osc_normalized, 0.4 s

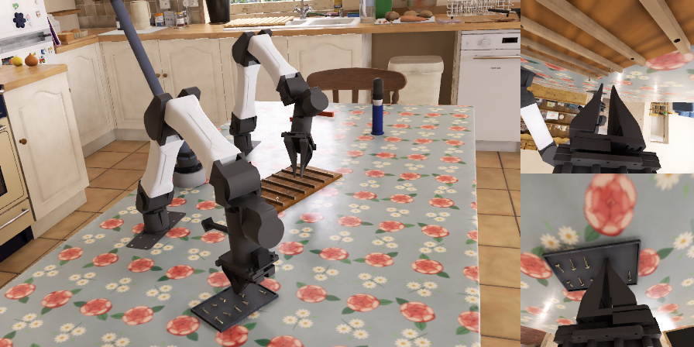R 372 -515 775, 4 -2 -100, 41 91 0, 1. L 359 -18 820, 4 -71 -71, 100 7 -2, 15. Camera 767 -1321 1389, -34 86 -38, 94 34 -7

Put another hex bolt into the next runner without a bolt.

[0.000, 0.000, 0.000, 0.000, 0.000, 0.000, 1.00, 0.000, 0.000, 0.027, 0.000, -0.001, -0.001, 0.60]
